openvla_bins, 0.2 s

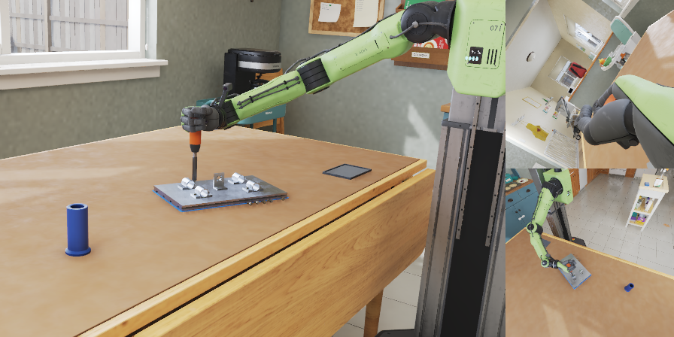R -122 -119 1471, 29 22 -93, -96 3 -29, 0, tips 35 64 102, 20 38 68, 6 37 67, -9 34 61. Base. Camera 466, 5 -97 -25

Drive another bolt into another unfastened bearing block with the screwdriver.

128 129 128 127 127 127 0 128 128 128 128 128 128 128 128 128 128 128 128 128 128 128
